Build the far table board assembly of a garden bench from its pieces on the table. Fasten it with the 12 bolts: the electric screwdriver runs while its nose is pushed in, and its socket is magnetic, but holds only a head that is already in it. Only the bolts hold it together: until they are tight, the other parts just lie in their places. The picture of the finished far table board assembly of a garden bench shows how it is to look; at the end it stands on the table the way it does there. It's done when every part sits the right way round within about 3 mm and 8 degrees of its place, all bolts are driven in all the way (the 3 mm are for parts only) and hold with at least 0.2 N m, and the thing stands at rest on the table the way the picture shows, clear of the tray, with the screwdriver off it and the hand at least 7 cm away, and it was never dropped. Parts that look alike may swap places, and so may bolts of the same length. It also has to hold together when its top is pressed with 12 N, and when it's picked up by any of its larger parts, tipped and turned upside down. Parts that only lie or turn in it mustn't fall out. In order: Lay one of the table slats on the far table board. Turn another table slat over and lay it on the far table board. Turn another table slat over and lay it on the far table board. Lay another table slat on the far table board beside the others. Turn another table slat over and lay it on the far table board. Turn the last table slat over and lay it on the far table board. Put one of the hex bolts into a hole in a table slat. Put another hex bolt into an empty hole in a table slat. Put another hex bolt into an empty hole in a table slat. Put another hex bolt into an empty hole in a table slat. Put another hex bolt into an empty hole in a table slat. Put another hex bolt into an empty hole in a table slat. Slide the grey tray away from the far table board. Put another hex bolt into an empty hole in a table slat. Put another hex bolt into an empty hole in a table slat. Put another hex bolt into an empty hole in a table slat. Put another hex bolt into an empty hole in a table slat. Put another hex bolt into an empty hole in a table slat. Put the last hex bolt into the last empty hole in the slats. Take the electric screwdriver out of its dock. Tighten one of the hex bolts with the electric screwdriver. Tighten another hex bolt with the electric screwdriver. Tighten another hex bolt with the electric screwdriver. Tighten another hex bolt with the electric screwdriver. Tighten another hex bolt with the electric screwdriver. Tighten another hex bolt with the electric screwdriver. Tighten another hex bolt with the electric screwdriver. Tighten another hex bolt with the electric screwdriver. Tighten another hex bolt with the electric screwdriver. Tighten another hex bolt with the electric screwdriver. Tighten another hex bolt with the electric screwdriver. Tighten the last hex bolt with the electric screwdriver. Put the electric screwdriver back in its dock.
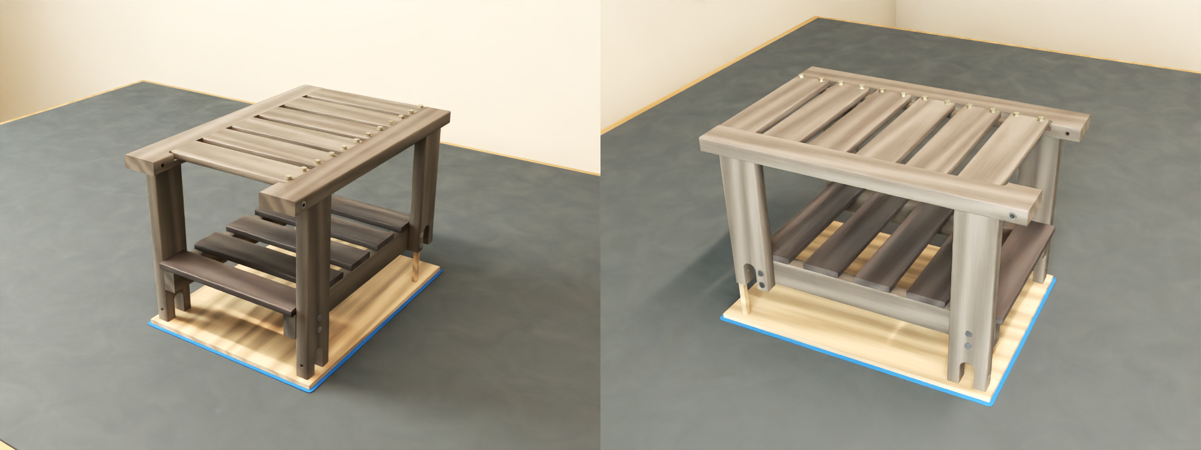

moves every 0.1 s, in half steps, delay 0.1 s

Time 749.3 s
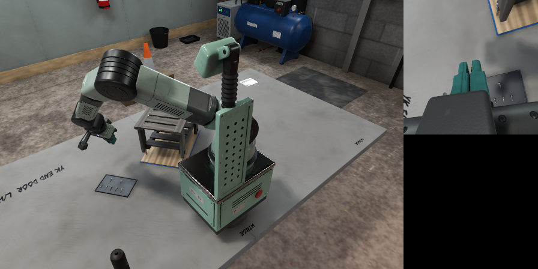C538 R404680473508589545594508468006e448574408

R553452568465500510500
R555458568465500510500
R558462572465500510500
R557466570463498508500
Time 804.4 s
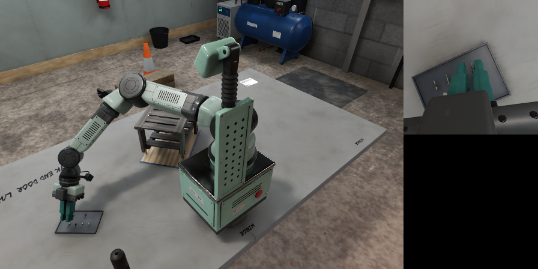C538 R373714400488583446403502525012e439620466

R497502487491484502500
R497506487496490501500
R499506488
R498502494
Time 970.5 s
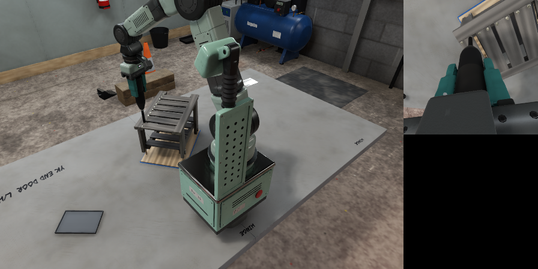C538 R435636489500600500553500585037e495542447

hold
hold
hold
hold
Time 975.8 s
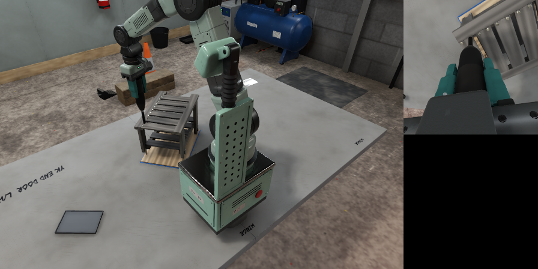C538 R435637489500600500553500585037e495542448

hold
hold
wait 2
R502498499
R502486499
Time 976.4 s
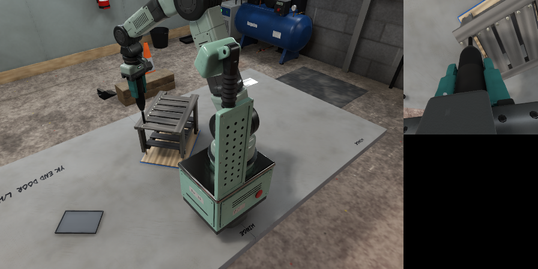C538 R435637489500600500553500585037e495542448

R501478502
R501472504
R504476515
R506488528
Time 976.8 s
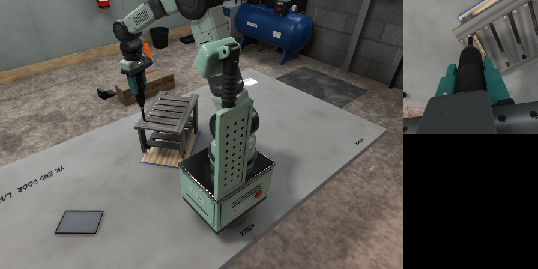C538 R435632489500600500553500585037e496542447

R508496529
R506500524
R504504512
R501506504
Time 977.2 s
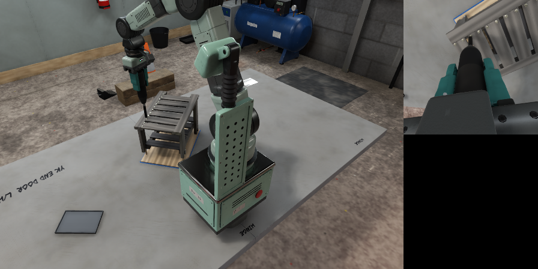C538 R436632494500600500553500585037e496542448

R500504500
R500504500
R500502500
R500504500
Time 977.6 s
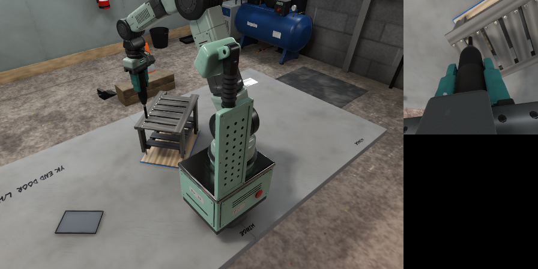C538 R436634495500600500553500585037e495543449

hold
R499502498
R498504497
hold
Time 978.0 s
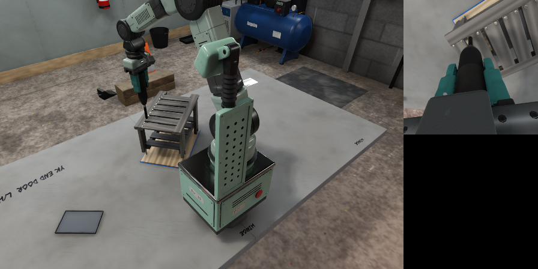C538 R436634495500600500553500585037e495543449

R500506497
R500508497
R499508498
R499508498
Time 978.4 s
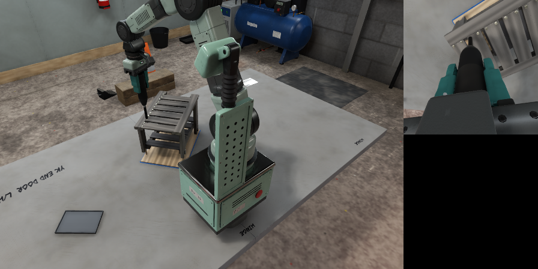C538 R436635494501600501553499585037e495543449

R499510498
hold
R500508500
hold
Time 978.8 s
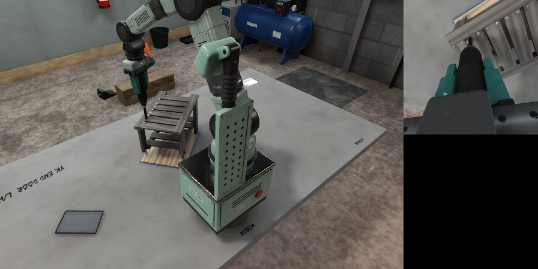C538 R436635494500600500553500585037e495543449

hold
hold
hold
hold
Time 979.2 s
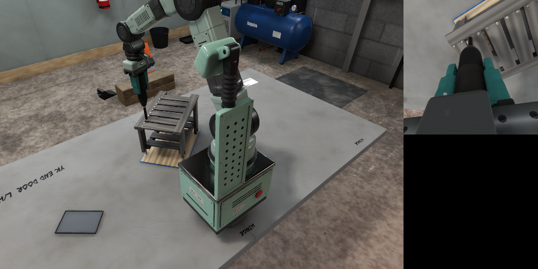C538 R436636494501600500553500585037e495543450

hold
R502506499
hold
R500506500
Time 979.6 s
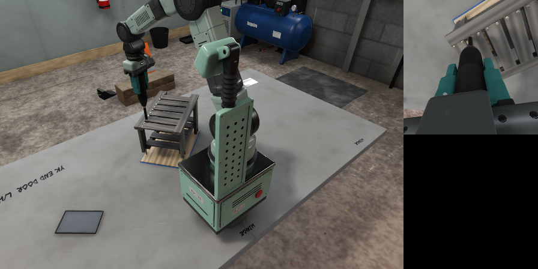C538 R436636494500600500553500585037e495543449

R500508500
hold
hold
hold
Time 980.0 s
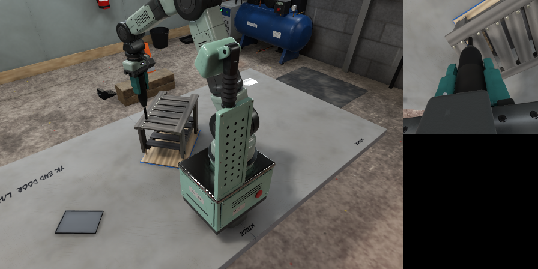C538 R436636494500600500553500585037e495543450

hold
hold
hold
hold
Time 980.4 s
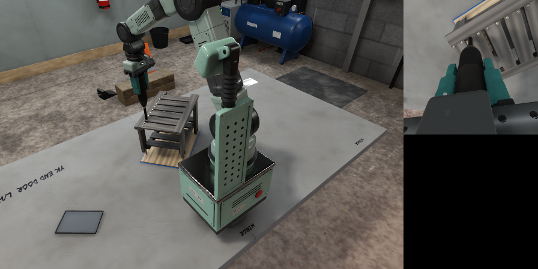C538 R436636494500600500553500585037e495543450

hold
hold
R500508500
hold
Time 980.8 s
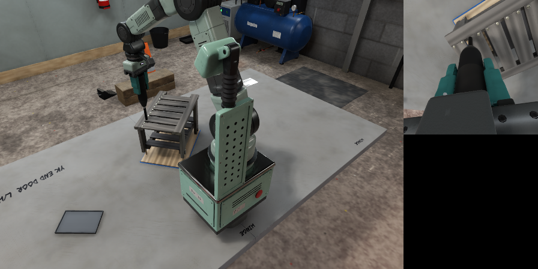C538 R436636494500600500553500585037e495543450

hold
hold
hold
hold
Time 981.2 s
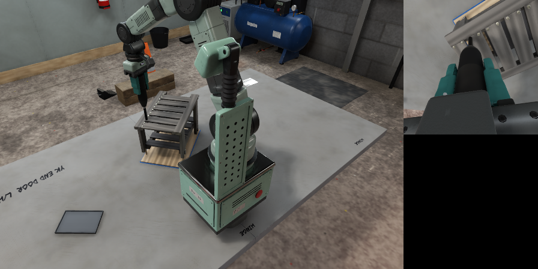C538 R436636494501600500553500585037e495543450

hold
hold
hold
R502508499
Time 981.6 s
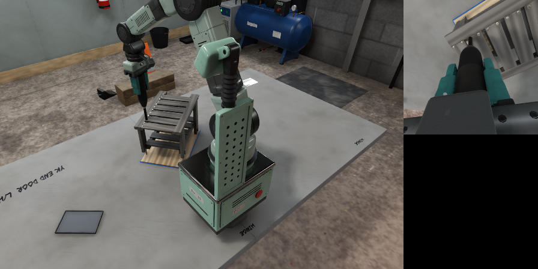C538 R436636494501600500553500585037e494543450

hold
hold
R500506500
hold
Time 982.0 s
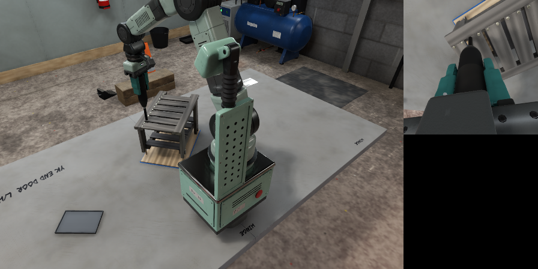C538 R436636494500600500553500585037e495543450

hold
hold
hold
R500508500
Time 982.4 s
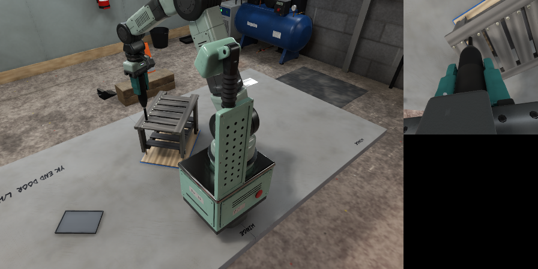C538 R436637494500600500553500585037e495543450

hold
hold
hold
hold
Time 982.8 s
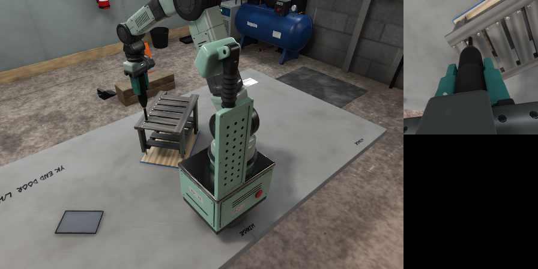C538 R436637494500600500553500585037e494543450

hold
hold
hold
hold
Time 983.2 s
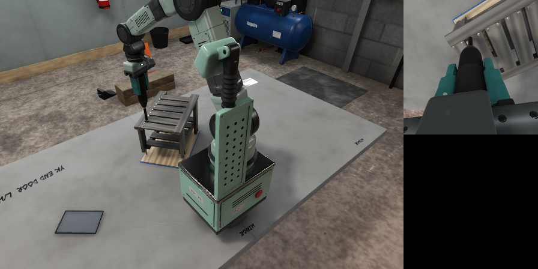C538 R436637494501600500552500585037e494543450

hold
hold
hold
hold
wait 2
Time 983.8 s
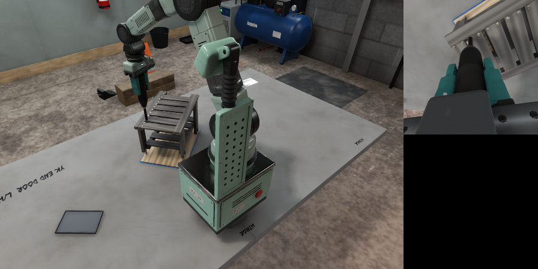C538 R436637494500600500553500585037e494543450

hold
hold
hold
hold
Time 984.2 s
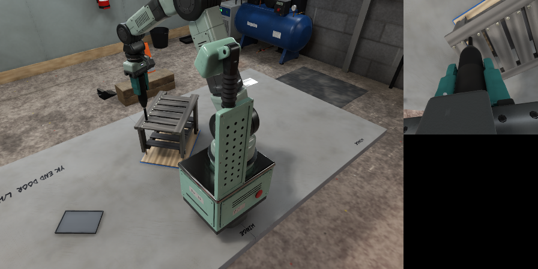C538 R436637494500600500553500585037e494543450

hold
hold
hold
hold
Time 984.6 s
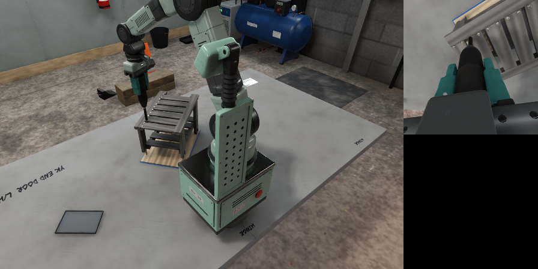C538 R436637494500600500553500585037e494543450

hold
hold
hold
hold
hold
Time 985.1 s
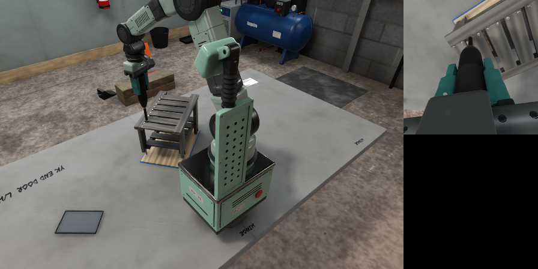C538 R436637494500600500553500585037e494543450

hold
hold
hold
hold
hold
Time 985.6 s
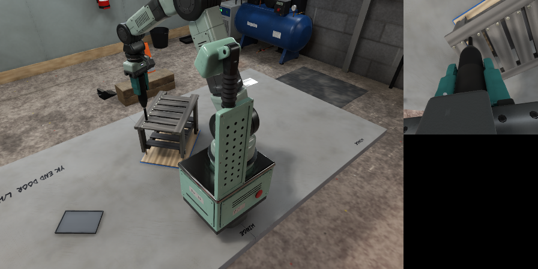C538 R436637494500600500553500585037e494543450

hold
hold
hold
hold
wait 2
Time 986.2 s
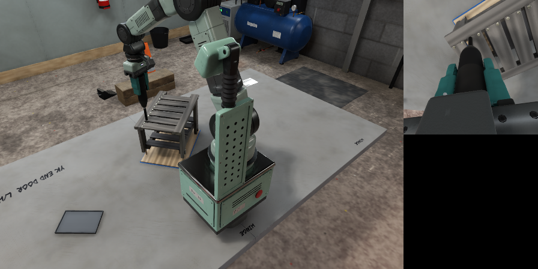C538 R436637494500600500553500585037e494543450

hold
hold
hold
hold
hold
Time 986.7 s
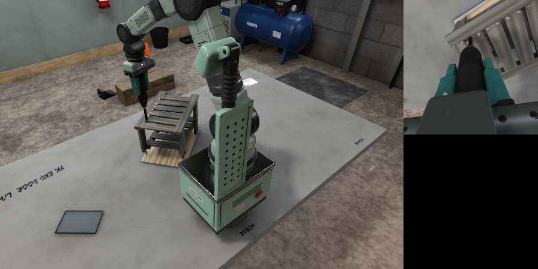C538 R436637494500600500553500585037e494543450

hold
hold
hold
hold
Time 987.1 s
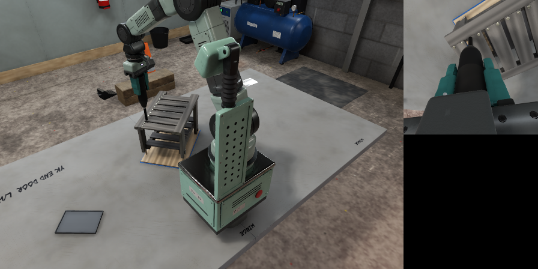C538 R436637494500600500553500585037e494543450

hold
hold
hold
hold
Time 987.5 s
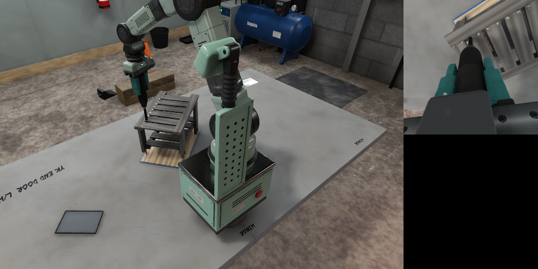C538 R436637494500600500553500585037e494543450

hold
hold
hold
hold
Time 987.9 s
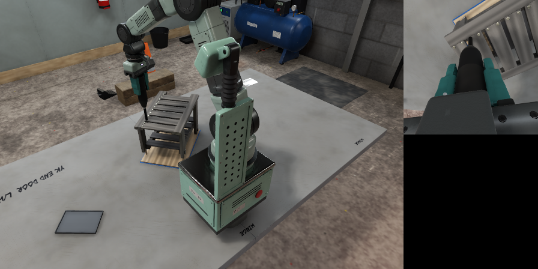C538 R436637494500600500553500585037e494543450

hold
hold
hold
hold
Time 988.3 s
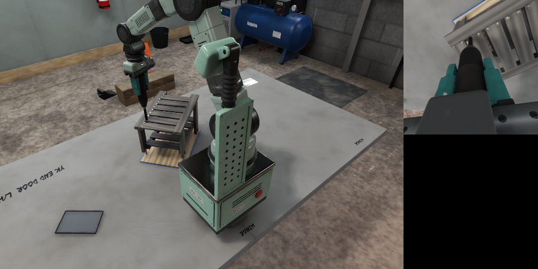C538 R436637494500600500553500585037e494543450

hold
hold
R500502500
R500490500
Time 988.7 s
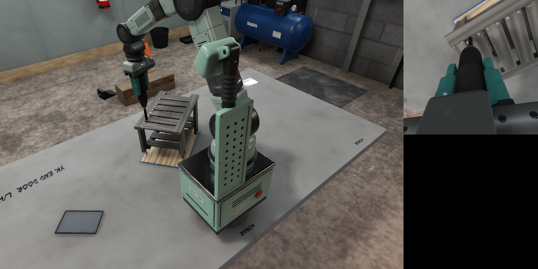C538 R436637494500600500553500585037e494543450

R501480502
R502474503
R503472510
R504482522
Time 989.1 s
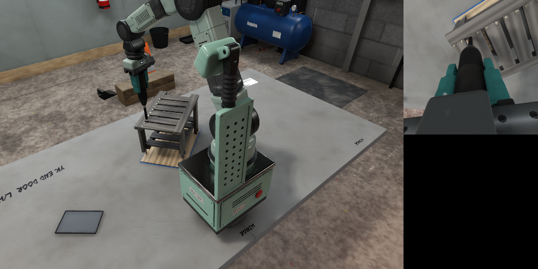C538 R436634494500600500553500585037e495543449

R506494528
R506502524
R504504512
R501504504
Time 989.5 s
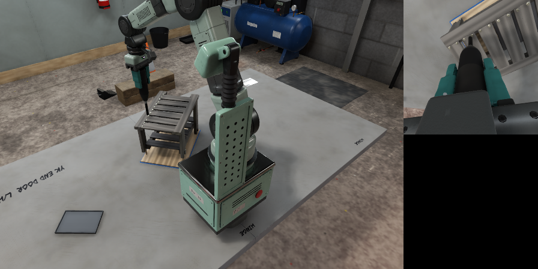C538 R437632499500600500553500585037e495543451

R501504502
R500504500
R500502500
R500502500
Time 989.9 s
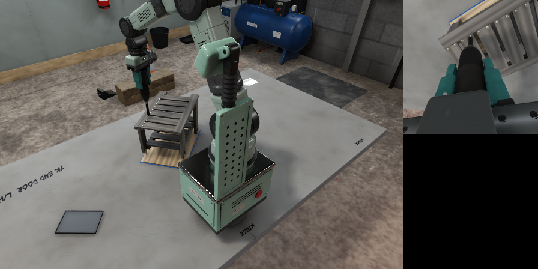C538 R438634500500600500553500585037e495544451

R500502500
R500502500
R500502500
R500502500
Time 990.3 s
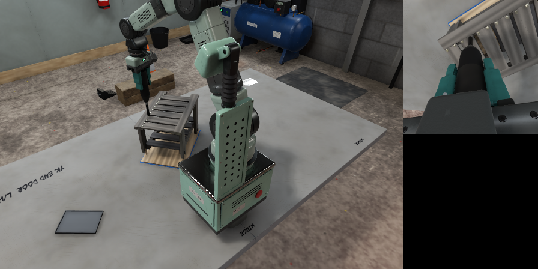C538 R438634500500600500553500585037e495544452

R501502502
R501504502
R500506500
R500508500
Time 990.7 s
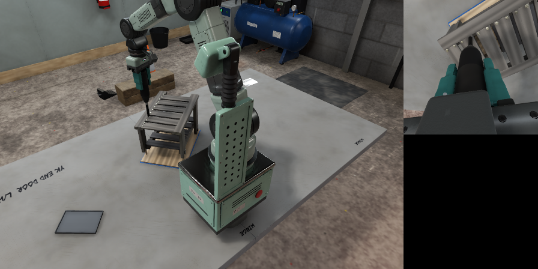C538 R438635500500600500553500585037e495544452

R500508500
R500508500
R500508500
R500508500
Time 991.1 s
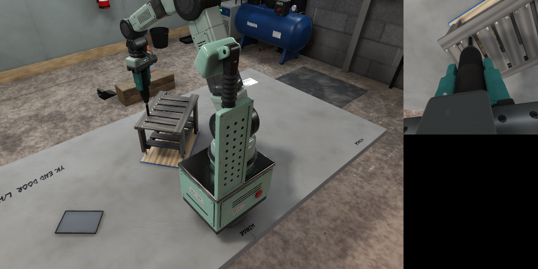C538 R438635500500600500553500585037e494544452

hold
hold
hold
hold
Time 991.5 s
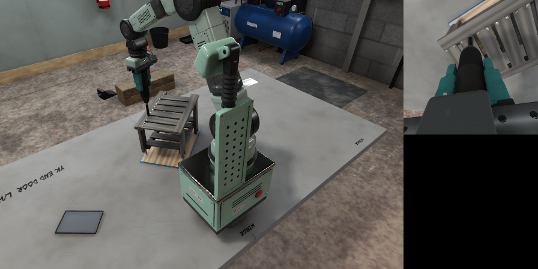C538 R438635500500600500553500585037e494544452

R500508500
hold
hold
hold
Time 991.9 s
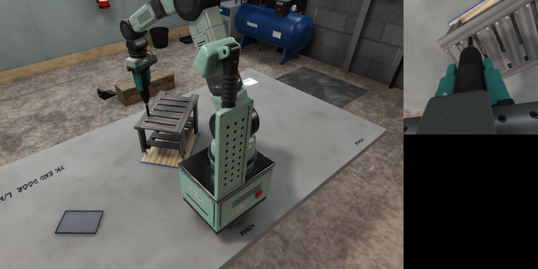C538 R438636500500600500553500585037e494544452

hold
hold
hold
R500508500
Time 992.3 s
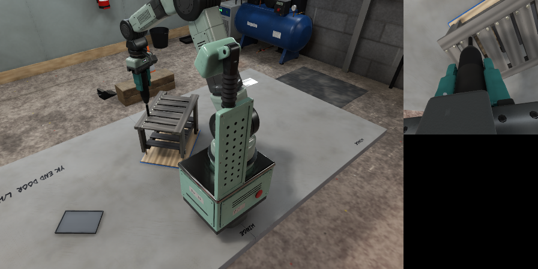C538 R438636500500600500553500585037e494544452

hold
hold
hold
hold
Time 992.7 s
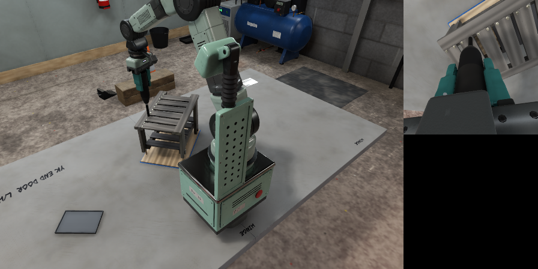C538 R438636500500600500553500585037e494544452

hold
hold
hold
R500508500
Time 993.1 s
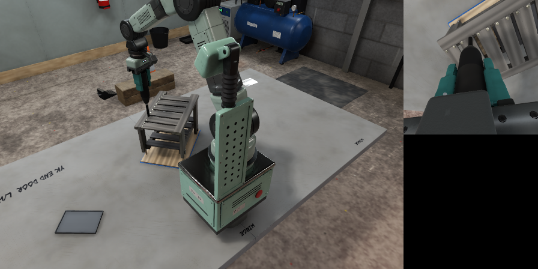C538 R438636500500600500553500585037e494544452

hold
hold
hold
hold
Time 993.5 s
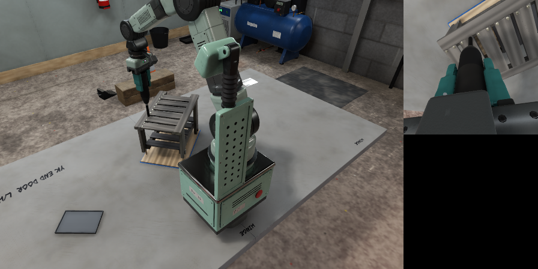C538 R438636500500600500553500585037e494544453

hold
hold
R500508500
hold
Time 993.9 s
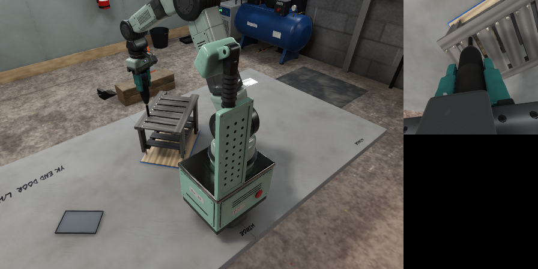C538 R438636500500600500553500585037e494544453

hold
hold
hold
hold
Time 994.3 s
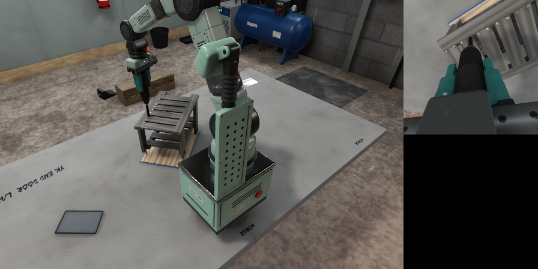C538 R438636500500600500553500585037e494544453

hold
R500508500
hold
hold
